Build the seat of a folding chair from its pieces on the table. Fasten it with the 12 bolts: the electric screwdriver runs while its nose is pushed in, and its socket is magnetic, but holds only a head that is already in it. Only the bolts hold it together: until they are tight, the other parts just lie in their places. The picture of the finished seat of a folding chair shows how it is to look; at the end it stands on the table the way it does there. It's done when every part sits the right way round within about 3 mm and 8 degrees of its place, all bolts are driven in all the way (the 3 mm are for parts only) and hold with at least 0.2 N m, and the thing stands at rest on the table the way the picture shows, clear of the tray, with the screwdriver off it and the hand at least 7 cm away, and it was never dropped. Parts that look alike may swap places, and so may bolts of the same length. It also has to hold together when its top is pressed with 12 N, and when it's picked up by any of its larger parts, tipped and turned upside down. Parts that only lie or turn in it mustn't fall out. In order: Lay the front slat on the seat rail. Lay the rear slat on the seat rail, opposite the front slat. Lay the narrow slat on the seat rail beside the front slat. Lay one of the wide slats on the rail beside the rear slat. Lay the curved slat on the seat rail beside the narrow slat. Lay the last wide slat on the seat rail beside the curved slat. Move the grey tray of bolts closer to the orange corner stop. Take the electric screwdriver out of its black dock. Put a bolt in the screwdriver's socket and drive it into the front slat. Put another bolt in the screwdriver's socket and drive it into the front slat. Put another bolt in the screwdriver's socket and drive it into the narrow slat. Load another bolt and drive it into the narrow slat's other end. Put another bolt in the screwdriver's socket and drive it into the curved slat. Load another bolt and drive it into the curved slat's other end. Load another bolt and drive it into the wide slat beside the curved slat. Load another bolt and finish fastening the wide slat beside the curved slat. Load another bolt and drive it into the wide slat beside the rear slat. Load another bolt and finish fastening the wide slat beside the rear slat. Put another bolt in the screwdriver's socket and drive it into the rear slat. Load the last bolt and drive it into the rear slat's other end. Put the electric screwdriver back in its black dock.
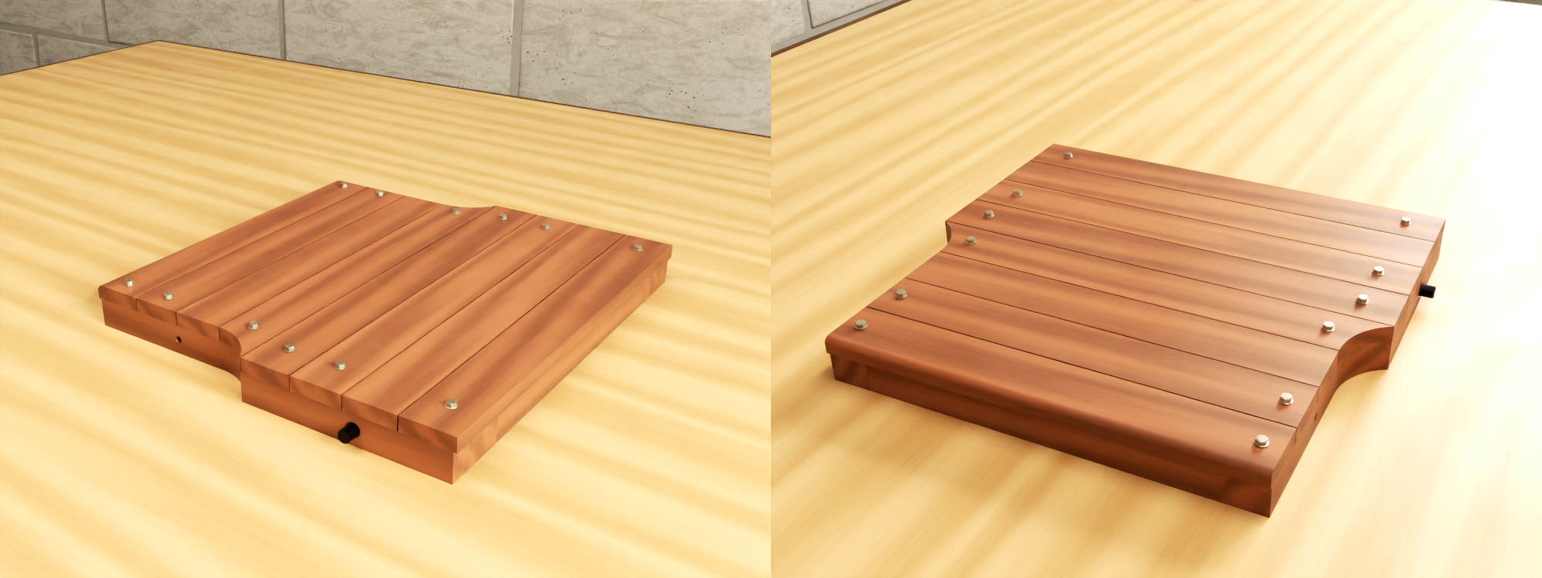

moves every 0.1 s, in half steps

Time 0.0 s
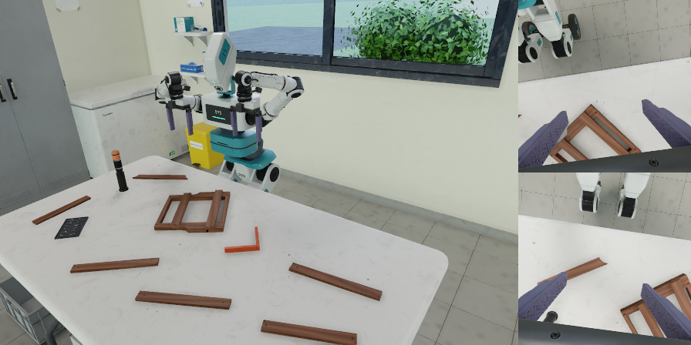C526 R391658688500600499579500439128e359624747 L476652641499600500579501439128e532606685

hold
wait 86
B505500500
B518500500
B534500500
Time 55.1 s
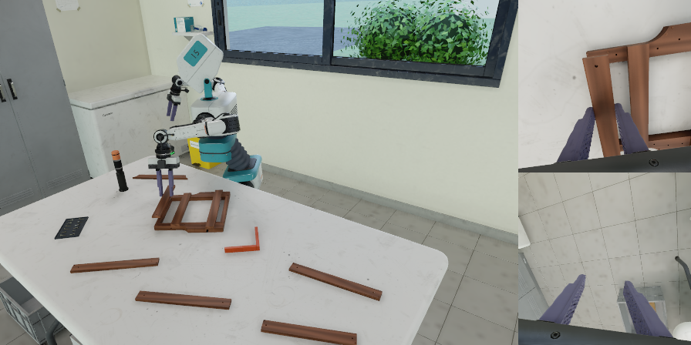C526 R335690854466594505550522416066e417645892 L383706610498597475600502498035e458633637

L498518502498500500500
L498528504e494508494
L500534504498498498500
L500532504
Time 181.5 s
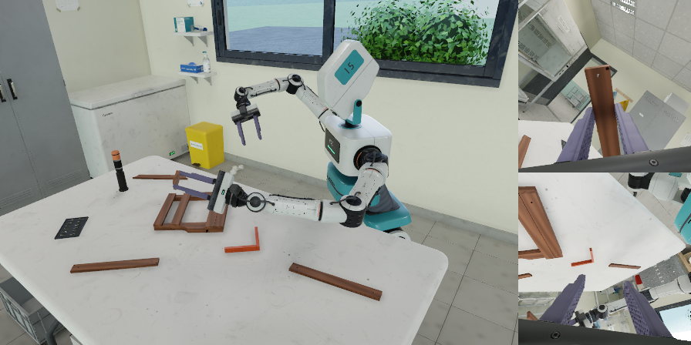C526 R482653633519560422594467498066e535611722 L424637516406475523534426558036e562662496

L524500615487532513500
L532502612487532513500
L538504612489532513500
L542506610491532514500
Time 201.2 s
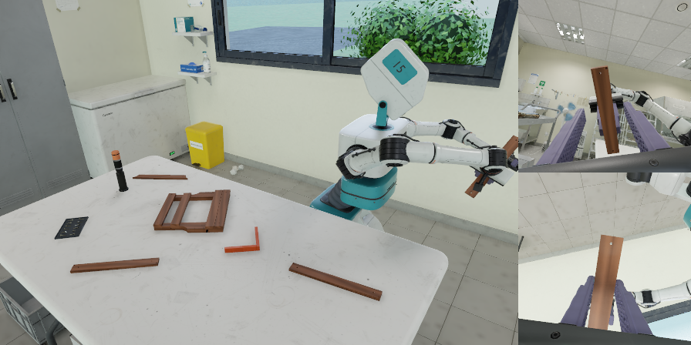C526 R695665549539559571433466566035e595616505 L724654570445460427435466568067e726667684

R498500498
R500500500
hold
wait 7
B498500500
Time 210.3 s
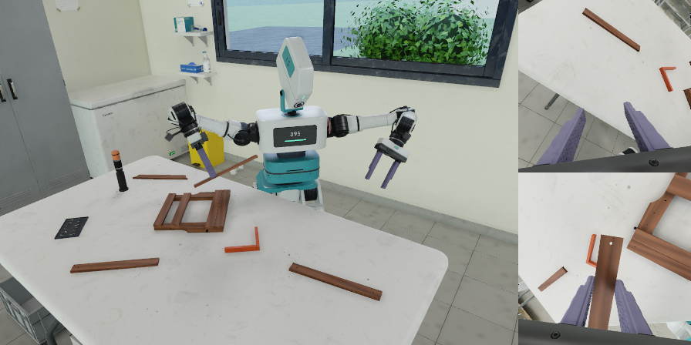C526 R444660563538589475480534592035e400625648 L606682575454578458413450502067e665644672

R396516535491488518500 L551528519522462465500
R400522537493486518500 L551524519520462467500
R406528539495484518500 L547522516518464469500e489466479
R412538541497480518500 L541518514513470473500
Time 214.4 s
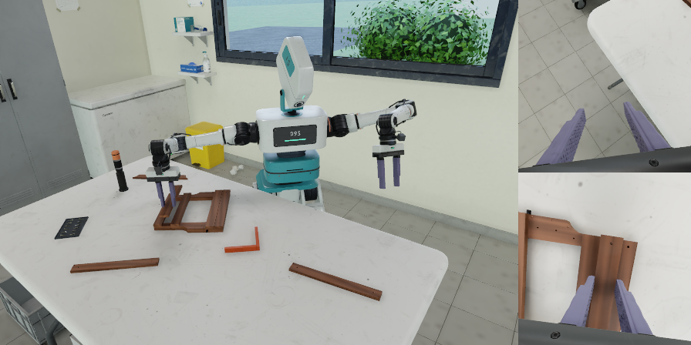C526 R391706587499600501400499501035e392662658 L623690582504594467411488457067e662635666

R500514502501500512500
R498520502501500516500
R498524502501500518500
R498526502499500516500
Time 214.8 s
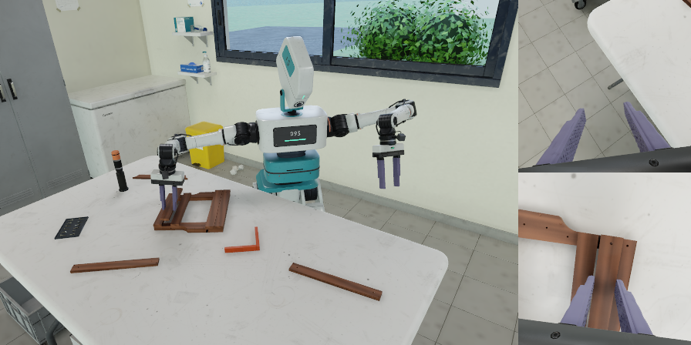C526 R390710588487599501401487501035e392664659 L623690582504594467411488457067e662635666

R498526502499500512500
R500522502
R500516500502500502500
R502510500
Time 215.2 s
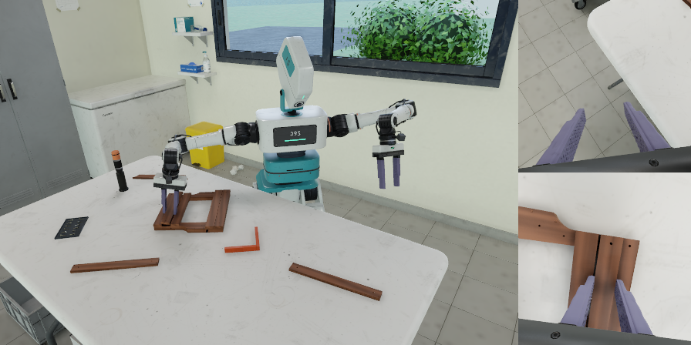C526 R390714588483598502402483501035e392665660 L623690582504594467411488457067e662635666

R502504500500500500500
R504502500
R506502500
R508502500
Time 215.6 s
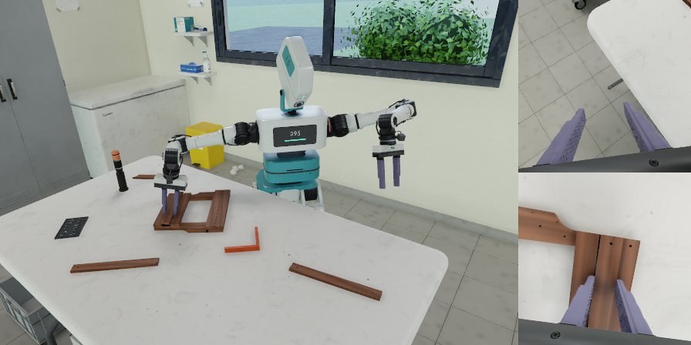C526 R391714588483598501402483501035e392665660 L623690582504594467411488457067e662635666

R508504500500500496500
R504506500501500488500
R502508500501500482500
R502508500499500480500
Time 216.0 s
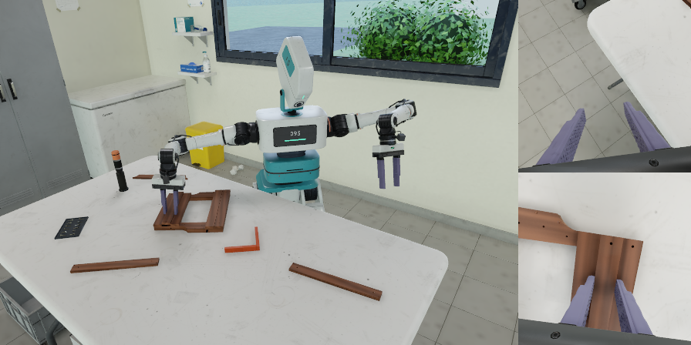C526 R391715588491600501400491501035e392665660 L623690582504594467411488457067e662635666

R502506500499500482500
R502504500501500488500
R502504500500500494500
hold
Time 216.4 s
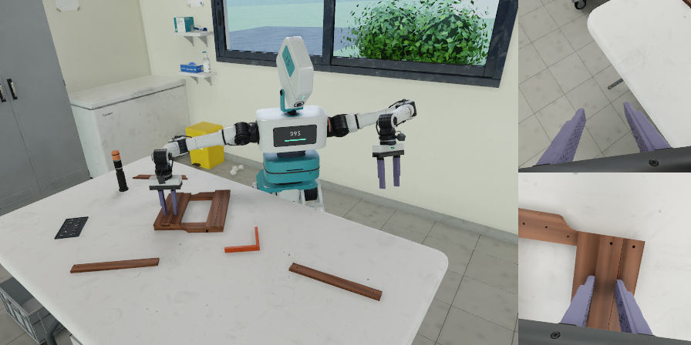C526 R391716588499600501400499501035e392666660 L623690582504594467411488457067e662635666

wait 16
R502502500500500500515
R502502500500500500509
hold
hold
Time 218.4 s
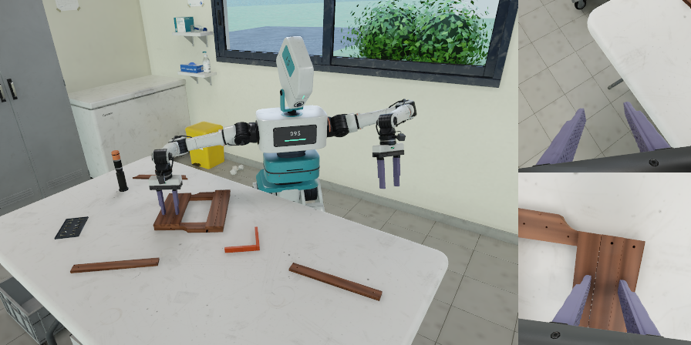C526 R391716588499600501400499501044e392666660 L623690582504594467411488457067e662635666

hold
R500496500
R500484500500500500522
R498458496
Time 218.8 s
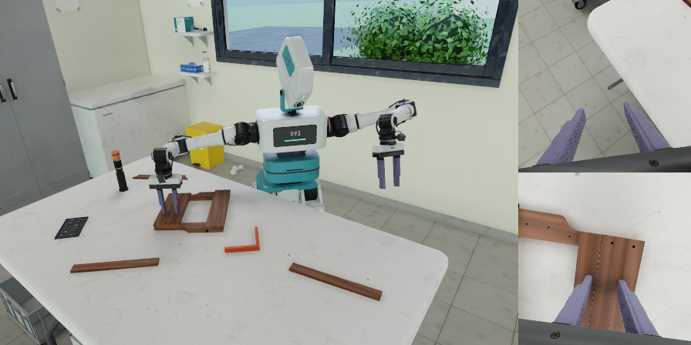C526 R391713588499600501400499501044e392666660 L623690582504594467411488457067e662635666

R498432494
R500410492
R498402494
R498420494
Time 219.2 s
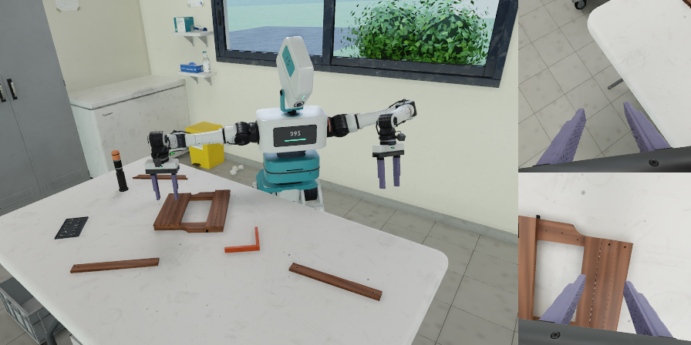C526 R391694586499600500400499501066e392658655 L623690582504594467411488457067e662635666

R498458496
R500488498
hold
hold
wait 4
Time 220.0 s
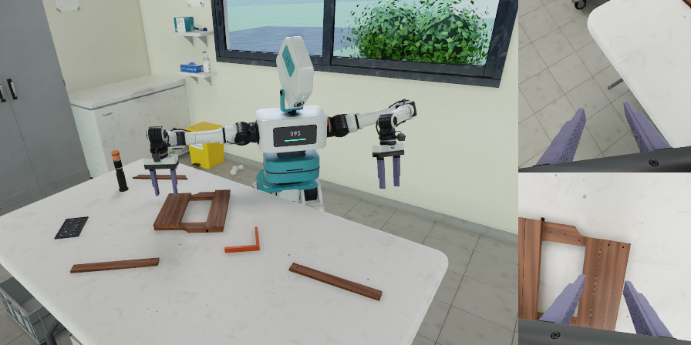C526 R391691586499600501400499501066e392655654 L623690582504594467411488457067e662635666

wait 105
R502502498498498500500
R504506498498496500500
R506508496498494500500
R510510497498494500500
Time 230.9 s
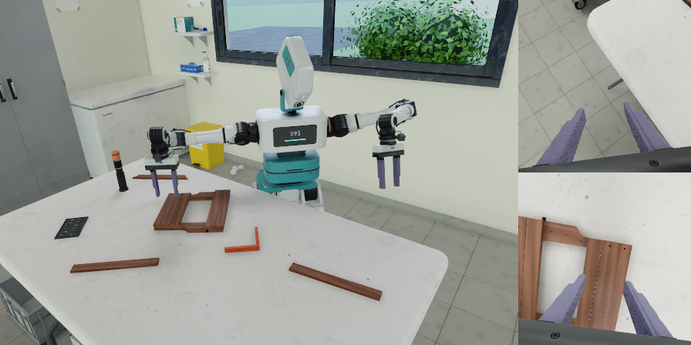C526 R392692585499600500400499499066e392656654 L623690582504594467411488457067e662635666

R512510495498492498500
R514512493496490498500e500514498
R518514491496488498500 Le500500498
R523514489496488498500e502520496
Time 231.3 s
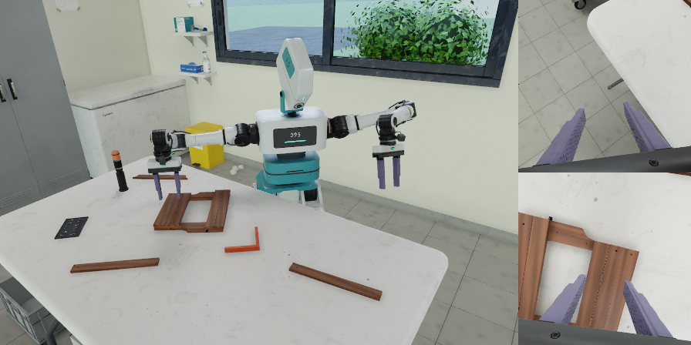C526 R395695584500600497400500491066e392658655 L623690582504594467411488457067e662635666

R527514487494486498500 Le500492500
R535514484494482498500e503526490
R539510480494480498500e505520486 Le500492500
R541516480494480498500e505524486
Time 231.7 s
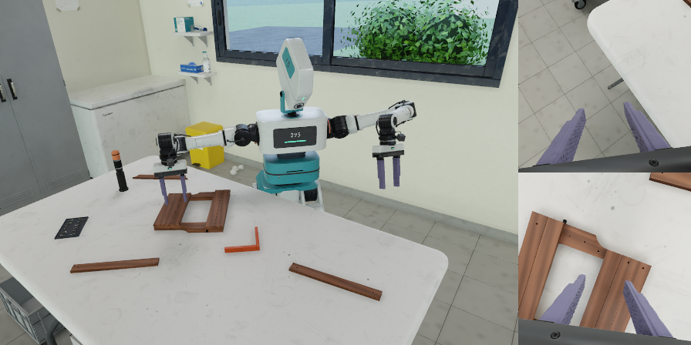C526 R402698581502600494402501479066e393662653 L623690582504594467411488457067e662635666

R545510474492478498500e505518484
R553514475492476498500e507522480
R557506473492476500500e507516478
R560504471490474499500
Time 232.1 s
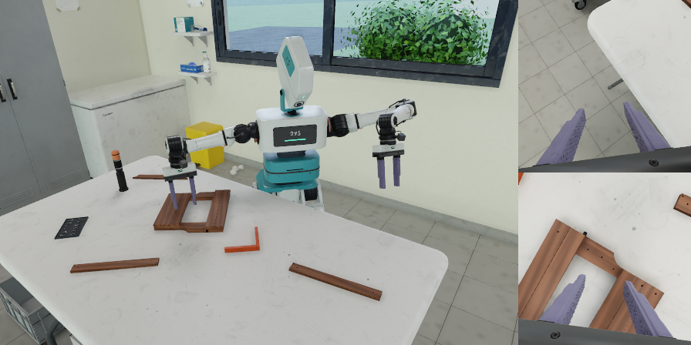C526 R413700575504599489407500462066e394666649 L623690582504594466411488457067e662634666

R564502469490472499500e509514472
R566496471490472501500e510506470
R567492473490470501500e510500470
R567490475490470503500e510498470
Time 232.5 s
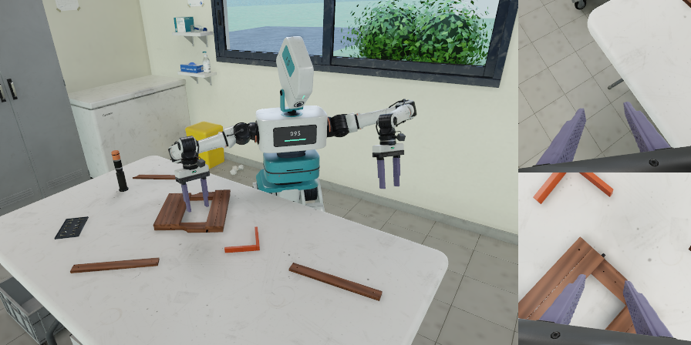C526 R427700569506598483418495443066e396668642 L623690582504594467411488457067e662635666

R565488477490472503500e509494472
R563486481490472503500e509492472
R559486483490472505500e509488474
R555484485490474507500e509488474
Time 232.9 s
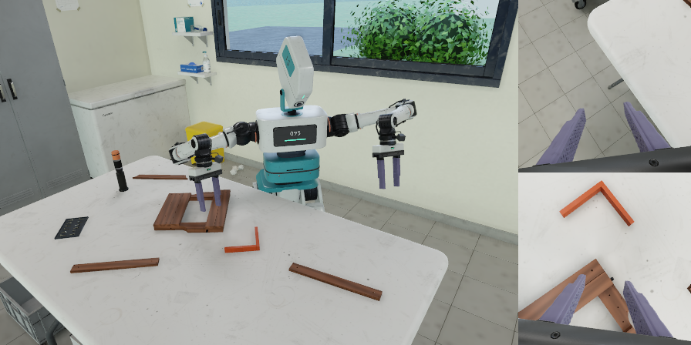C526 R441697564506597477432487428066e399666635 L623690582504594467411488457067e662634666

R551484489490476507500e507484476
R547484490490478507500e507484480
R542484492492478506500e509484482
R536486496494480506500e507482484
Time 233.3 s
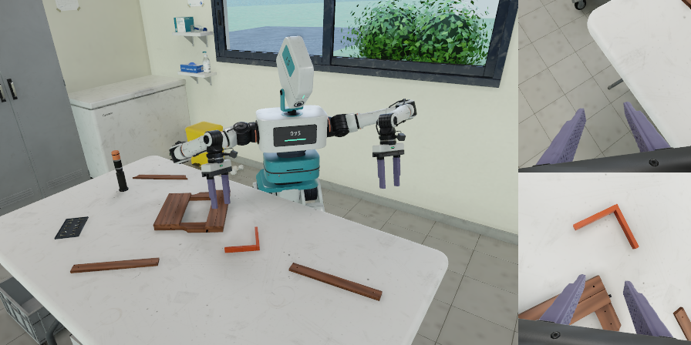C526 R451693562505595471447478418066e401663630 L623690582504594467411488457067e662634666

R530490498494484508500e505484486
R524488497494488506500
R520488497496488504500e504486492
R514494499496490504500 Le500498498
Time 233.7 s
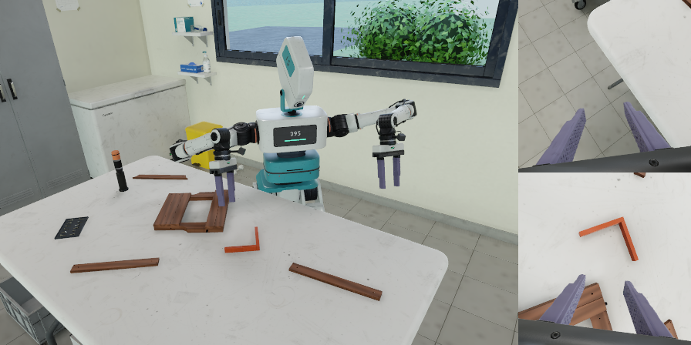C526 R457690562504594467457472414066e402660627 L623690582504594467411488457067e662634666

R512498499496494504500e500490496
R508498500
R502494500
hold
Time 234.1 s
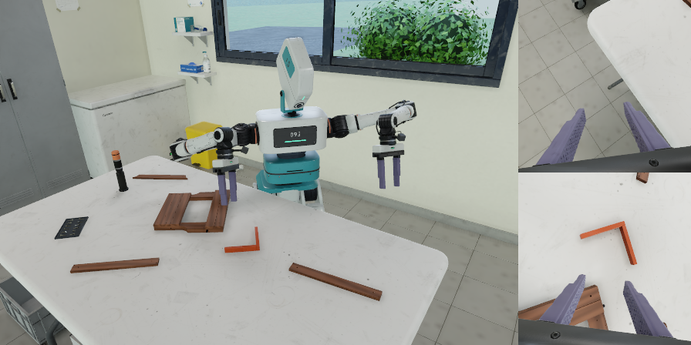C526 R459690562503594465460469413066e402658626 L623690582504594467411488457067e662636666

hold
hold
hold
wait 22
R496500502 L498500498 B500500495
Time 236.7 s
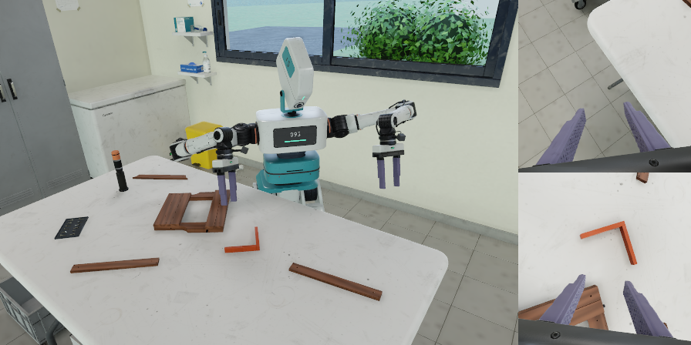C526 R458690562503594466460470414066e402658627 L623690581504594467411488457067e662636666

R488500507500502500500 L490500491500502500500 B500500486
R477500513500504500500 L479500483500506500500 B500500476
R469500518500506500500 L471500476500508500500 B500500467
R467500522500508500500 L467500474500508500500 B500500458
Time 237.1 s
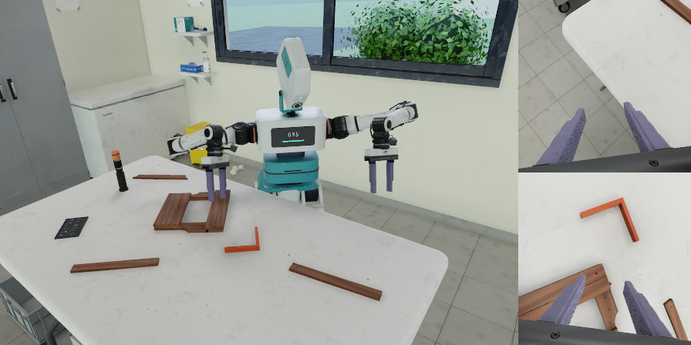C526 R444690571499594465450469419066e396658640 L609690570500594467406488468067e658633654

R467500522500508500500 L467500476500508500500 B500500450
R471502523500508500500 L469500480500508500500 B500500443
R475500523502508500500 L471500484500506500500 B500500437
R479500523502506500500 L473498487498506500500 B500500432
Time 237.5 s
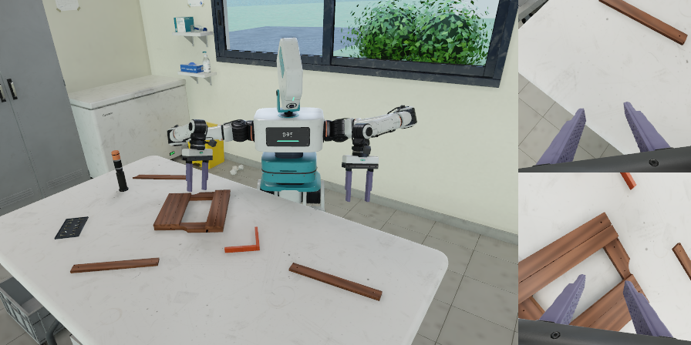C526 R419690594491594467432470433066e389657670 L580690555492594468401489490067e646630626

R481500521500506500500 L475500489498506500500 B500500427
R485500519 L476500493500504500500 B500500423
R489500515500504500500 L480500495500504500500 B500500420
R493500514 L486500497 B500500419
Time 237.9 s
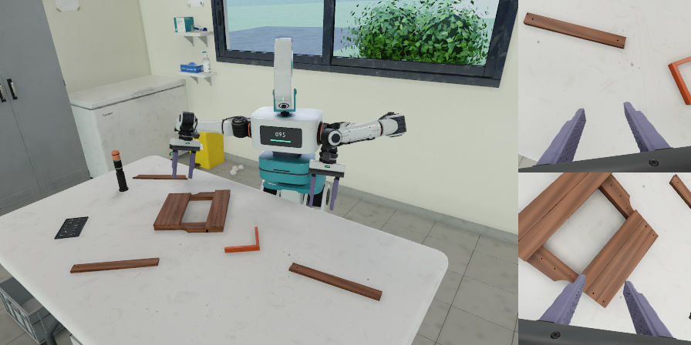C526 R398690626482594470417469454066e390656708 L542690545484594471402489518067e625628598

R495500510 L492500500 B500500419
R498500504 B500500421
R500500498 L500500500 B500500423
R502500494 L506500498 B500500426
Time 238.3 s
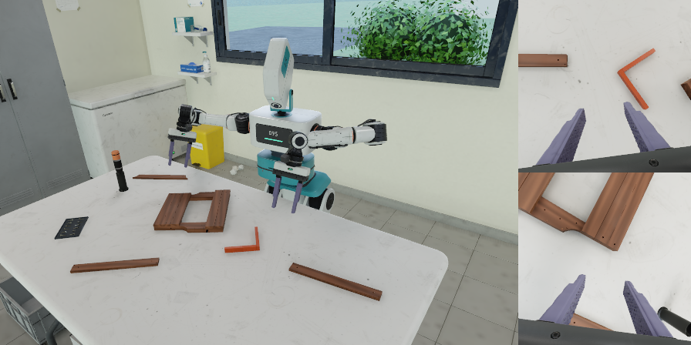C526 R387690659476594475408470475066e399656742 L508690546477594476409489540067e600628577

R503500490 L510500499 B500500430
R503500486500498500500 L516500499500498500500 B500500435
R503500480500496500500 L520500495500496500500 B500500441
R501500476500494500500 L524500493500494502500 B500500448
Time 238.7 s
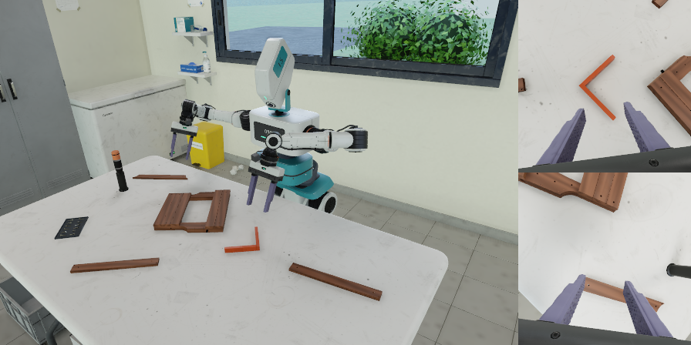C526 R385690683472594480405470491066e411657764 L485690551474594480417489555067e579629565

R502500470500494500500 L528500491500494502500 B500500456
R502500466500494500500 L531500490500494500500 B500500465
R500500464502492500500 L535500488500492500500 B500500474
R500500462502492500500 L537500488500492500500e532508506 B500500483
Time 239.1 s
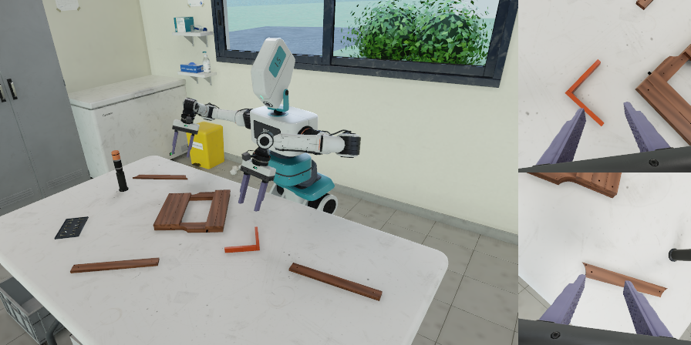C526 R385690690471594482405470495066e416658770 L478690553472594481420488559067e572632560

R500500460500492500500 L539500486500492500500 B500500492
R500500460500492500500 L537500486500492500500
R500498466500494500500 L531500490500494500500
R499498478 L518500495500496500500
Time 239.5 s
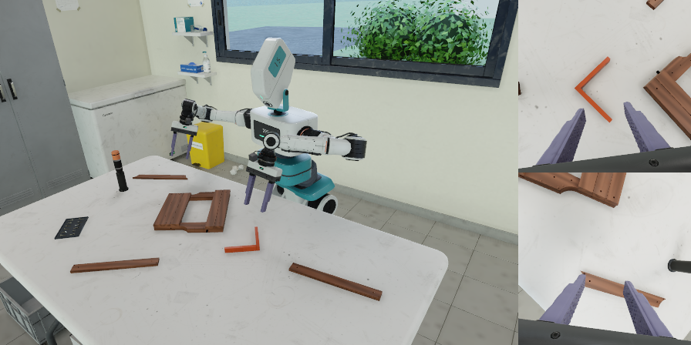C526 R385690683472594481405470491066e413659764 L484690551473594480418488556067e577635560

R500500492498498502500 L510500499
R500502496 L504500498500498498500
R500500498500500500500
hold
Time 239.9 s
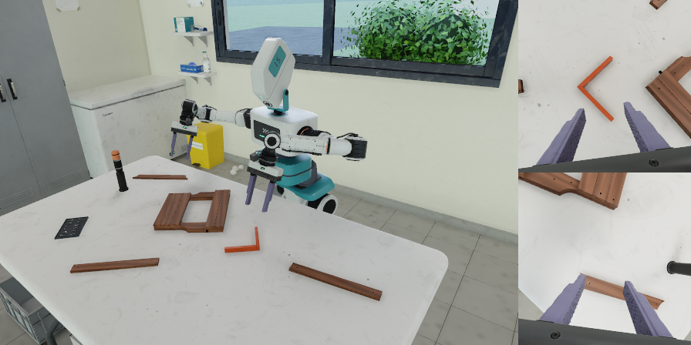C526 R385690682472594480405470490066e412659763 L485690551474594479417489555067e578636560

hold
hold
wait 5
L504502494500504498500
L511502487498510494500
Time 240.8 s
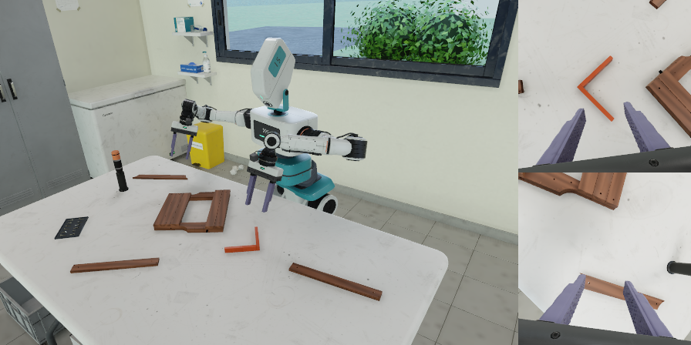C526 R385690682472594480405470490066e412659763 L485690550474594480418489556067e578636560

L521504473497518490500
L532506464495528484500
L543510450493536480500
L549512438493542476500
